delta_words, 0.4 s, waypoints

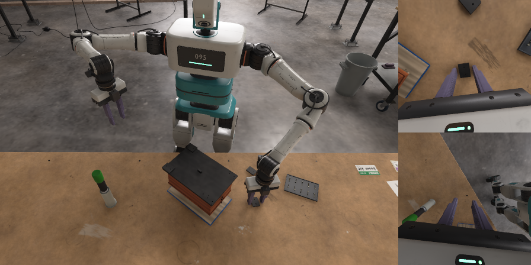R -334 728 771, 0 100 0, 64 0 77, 42. L 267 990 536, 0 100 0, 99 0 16, 45. Base. Camera 1767, 1 72 69, 100 -2 0

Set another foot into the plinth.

R right 0 L down 3 away 1 tipaway 0 close 45
